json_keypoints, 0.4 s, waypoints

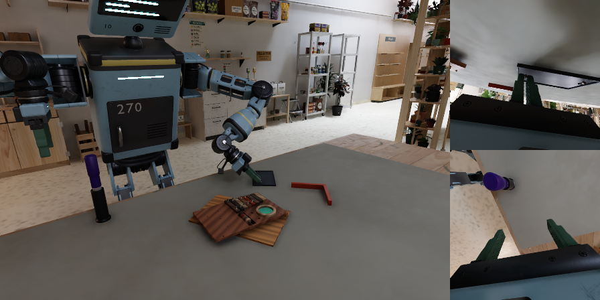R 338 -331 282, 0 0 -100, 100 -7 0, 85. L 407 349 25, 49 51 -70, -72 69 0, 6. Base. Camera 1142 -281 472, -80 51 -31, 55 83 -3
{"right": {"points": [338.3, -330.7, 402.1, 285.5, -326.9, 282.3, 390.4, -334.5, 282.0]}, "left": {"points": [347.6, 287.5, 109.3, 397.2, 358.4, 25.0, 416.1, 340.2, 25.0]}, "base": [0.0, 0.0, 0.000]}

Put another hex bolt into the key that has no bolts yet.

{"right": {"points": [338.2, -330.8, 401.9, 285.4, -327.0, 282.1, 390.3, -334.6, 281.7]}, "left": {"points": [424.1, 279.4, 191.6, 441.7, 320.7, 79.8, 457.9, 308.3, 79.7]}, "base": [0.0, 0.1, 0.000]}
